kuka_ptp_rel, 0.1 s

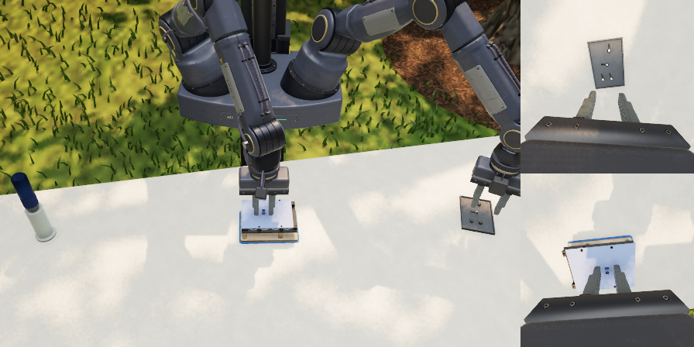R joints -37 63 -15 88 -6 40 30, 468 29 63, 0 0 -100, 7 -100 0, 24. L joints 22 46 -33 74 11 51 -72, 447 553 86, 0 0 -100, 39 92 0, 41. Torso joints 528. Base. Camera 1233 56 920, -72 -3 -69, -5 100 0

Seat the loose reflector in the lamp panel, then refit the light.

R: PTP_REL {A1 -1.04, A2 -0.53, A3 -0.53, A4 0.10, A5 -0.24, A6 0.57, A7 0.68}
